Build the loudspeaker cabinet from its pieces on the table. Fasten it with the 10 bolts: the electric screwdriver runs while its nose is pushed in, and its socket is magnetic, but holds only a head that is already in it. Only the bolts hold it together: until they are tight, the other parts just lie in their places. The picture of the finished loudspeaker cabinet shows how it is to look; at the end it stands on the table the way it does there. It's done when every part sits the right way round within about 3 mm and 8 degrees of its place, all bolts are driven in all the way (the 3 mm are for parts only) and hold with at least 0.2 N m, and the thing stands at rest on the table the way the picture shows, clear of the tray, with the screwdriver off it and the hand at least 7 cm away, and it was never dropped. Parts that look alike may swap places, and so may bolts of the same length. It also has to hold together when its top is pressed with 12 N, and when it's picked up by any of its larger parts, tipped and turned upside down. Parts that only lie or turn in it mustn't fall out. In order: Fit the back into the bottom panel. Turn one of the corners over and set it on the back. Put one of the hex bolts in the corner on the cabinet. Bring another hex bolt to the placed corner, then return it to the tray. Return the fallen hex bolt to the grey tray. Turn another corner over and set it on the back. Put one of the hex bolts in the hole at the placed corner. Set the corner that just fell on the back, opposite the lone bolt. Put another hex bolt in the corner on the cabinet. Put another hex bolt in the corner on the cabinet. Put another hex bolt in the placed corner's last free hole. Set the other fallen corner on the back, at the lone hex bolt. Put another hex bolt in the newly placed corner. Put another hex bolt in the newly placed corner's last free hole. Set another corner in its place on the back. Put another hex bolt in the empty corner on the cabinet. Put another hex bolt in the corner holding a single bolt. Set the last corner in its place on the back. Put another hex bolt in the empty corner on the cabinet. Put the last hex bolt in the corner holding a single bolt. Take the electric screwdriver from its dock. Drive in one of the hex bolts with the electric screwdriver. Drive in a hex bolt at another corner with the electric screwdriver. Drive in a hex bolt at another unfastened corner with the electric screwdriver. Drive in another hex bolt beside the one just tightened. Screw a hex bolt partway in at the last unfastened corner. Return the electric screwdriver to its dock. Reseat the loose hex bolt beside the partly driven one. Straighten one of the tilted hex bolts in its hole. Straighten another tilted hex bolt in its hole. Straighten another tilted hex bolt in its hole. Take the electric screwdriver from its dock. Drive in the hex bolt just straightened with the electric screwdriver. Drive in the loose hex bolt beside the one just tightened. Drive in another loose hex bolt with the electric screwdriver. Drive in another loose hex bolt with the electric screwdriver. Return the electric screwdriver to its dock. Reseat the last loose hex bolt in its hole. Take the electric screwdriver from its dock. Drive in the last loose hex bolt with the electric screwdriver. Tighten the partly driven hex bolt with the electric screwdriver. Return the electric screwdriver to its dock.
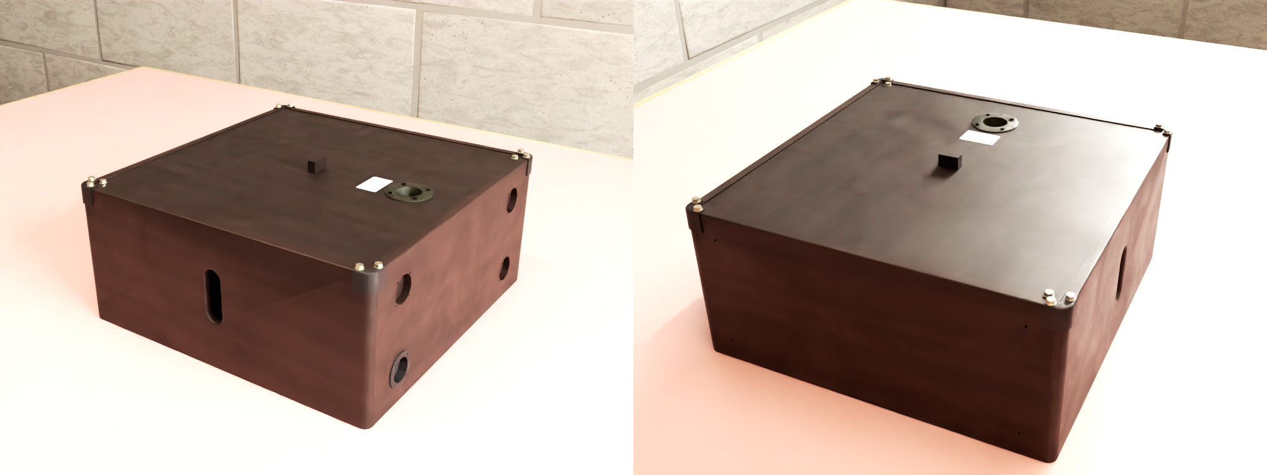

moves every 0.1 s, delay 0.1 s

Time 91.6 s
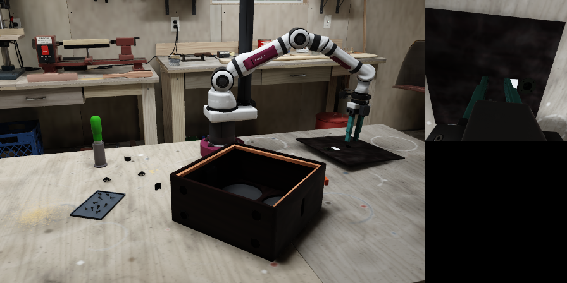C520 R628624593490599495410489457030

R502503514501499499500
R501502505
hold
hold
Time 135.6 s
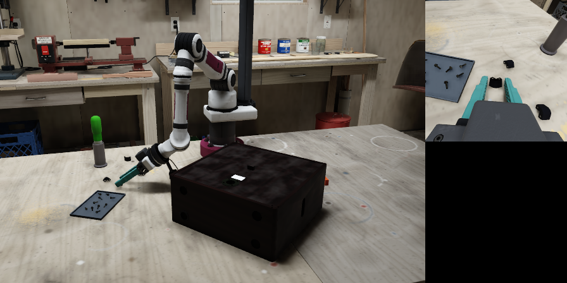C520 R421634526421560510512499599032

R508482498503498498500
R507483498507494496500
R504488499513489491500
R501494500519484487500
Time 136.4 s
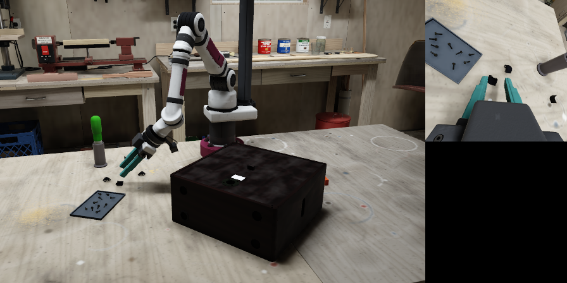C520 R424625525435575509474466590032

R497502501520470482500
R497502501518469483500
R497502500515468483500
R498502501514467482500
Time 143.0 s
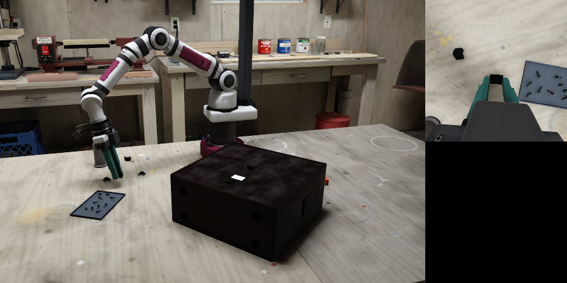C520 R421629527521598496486499401023

R498499511503500528500
R499499508503500523500
R500499508503500521500
R500500508502500520500
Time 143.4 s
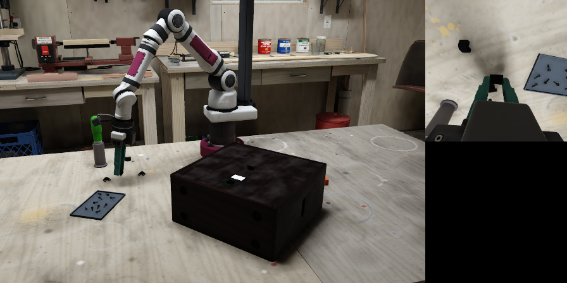C520 R420629532481598500486497401023

R500502507502500519500
R500502507503501518500
R499501507503501519500
R498501507503501521500
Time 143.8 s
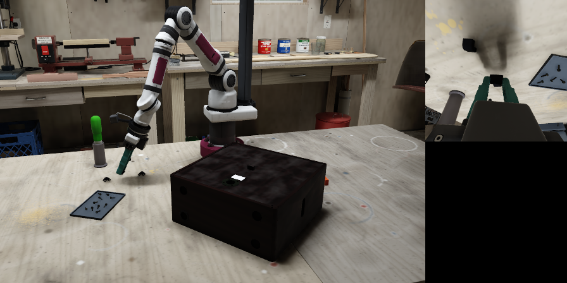C520 R421630536454589504488498401023

R498503510504501528500
R499504511505500534500
R501504510505500535500
R502504510505501531500
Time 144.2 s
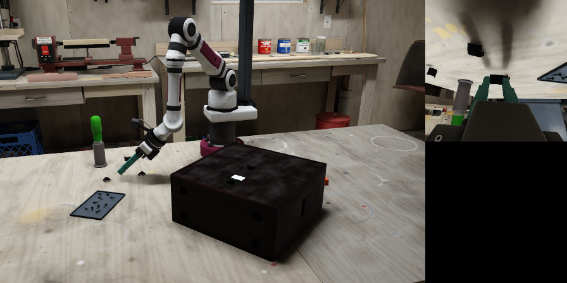C520 R420631540424564509487499401023

R502503508504501523500
R502502505503500515500
R502501503502500507500
hold
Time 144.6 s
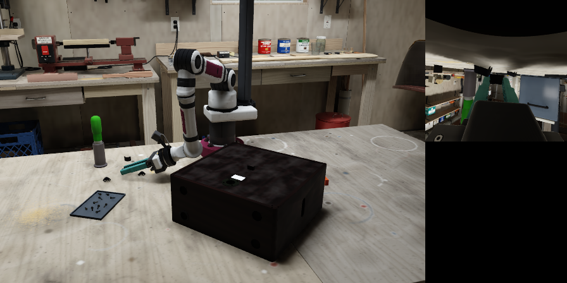C520 R421632543406533512487500401023

hold
hold
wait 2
R500502500
R500504501
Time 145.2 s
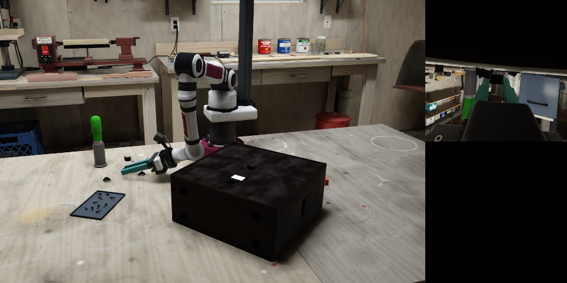C520 R421632543406532512487500401023

R500504501
R500504500
R500503500
R500502500
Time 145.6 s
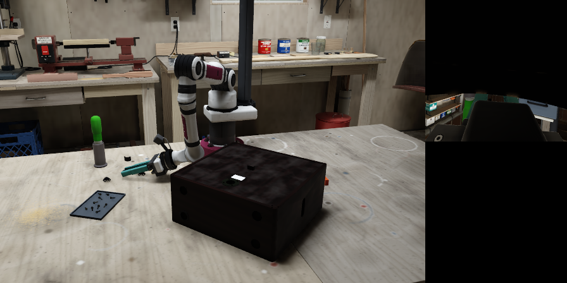C520 R421634544406532512487500401023

R500501500499500500515
R500500500499500500509
hold
hold
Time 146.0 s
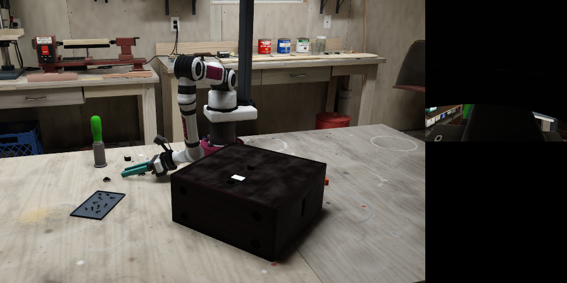C520 R421634544406532512487500401032

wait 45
R502498500
R504495500
R507490499
R509485499
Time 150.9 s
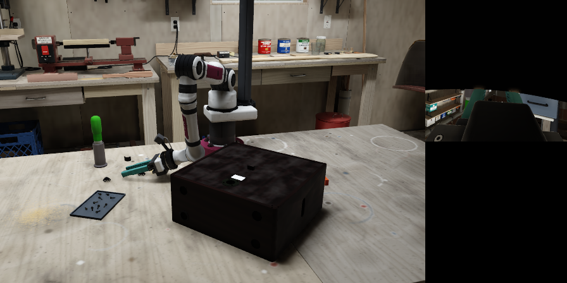C520 R422633544406532512487500401032

R509484499500501497500
R507486499500501493500
R502491500498502485500
R496497502497503478500
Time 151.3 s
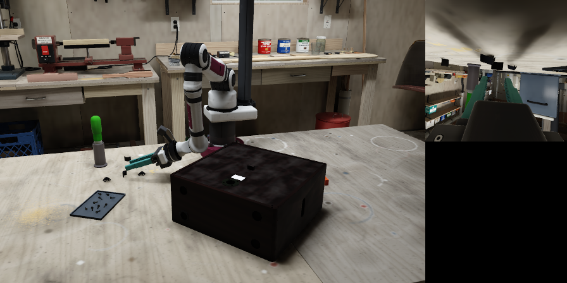C520 R426627543408537512487500401032

R493503502496503471500
R493506502495503467500
R494505501495503468500
R495504501495502472500
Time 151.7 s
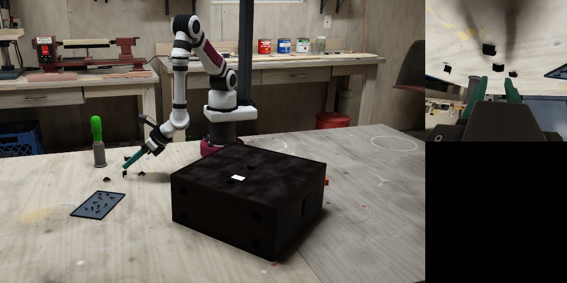C520 R423628544431571513482501402032

R496502499495501479500
R497501499496500486500
R498501499498500493500
hold
